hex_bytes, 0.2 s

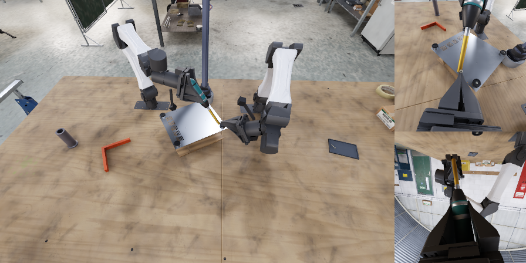R 0 465 527, 95 16 -28, 24 25 94, 33. L 84 549 480, -81 50 31, 42 13 90, 0. Camera 719, -3 78 62, 100 4 0

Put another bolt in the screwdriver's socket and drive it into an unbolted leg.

8047F6800818809813B1A80C81E7FC7E76F87F3FFF
